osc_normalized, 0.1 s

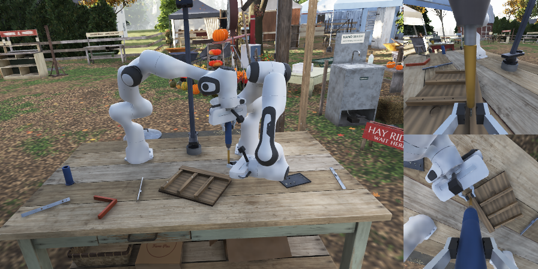R 418 191 326, 0 0 -100, 50 -87 0, 32. L 422 198 124, -50 -87 -6, -87 50 0, 14. Camera 1645 69 798, -93 -1 -38, 1 100 -5

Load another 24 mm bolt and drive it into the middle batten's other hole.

[0.000, 0.000, 0.004, 0.000, 0.000, 0.000, 1.00, 0.000, 0.000, 0.000, 0.000, 0.000, 0.000, 0.65]
